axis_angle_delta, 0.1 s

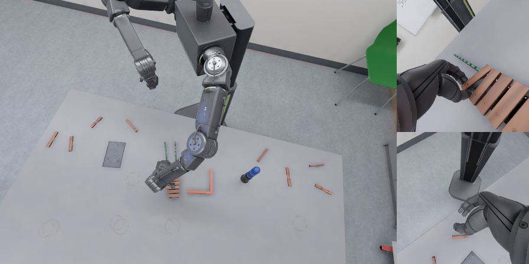R 351 18 290, 52 -43 -74, -77 14 -63, 25, tips 13 21 104, 20 58 105, 6 58 105, -8 34 55, -18 33 50. L 397 405 31, 0 -3 -100, 56 83 -2, 21, tips 13 -24 104, 19 -57 106, 5 -57 105, -8 -36 49, -18 -33 45. Base. Camera 390 686 1137, -19 -35 -92, -92 38 5

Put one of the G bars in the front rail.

right position: 0.0 0.0 0.0; gripper: 2.4; thumb: 0.0 0.0 0.0; index: 0.0 0.0 0.0; middle: 0.0 0.0 0.0; ring: 0.0 -0.1 -0.1; little: 0.1 0.0 0.0
left position: 0.5 -0.4 0.0; rotation: 1.00 -0.09 -0.01 1.0; gripper: 2.2; thumb: -0.1 0.1 0.0; index: 0.1 0.0 0.0; middle: 0.0 0.0 0.0; ring: 0.0 0.2 0.4; little: 0.0 0.0 0.1
base: 0.0 0.0 0.0
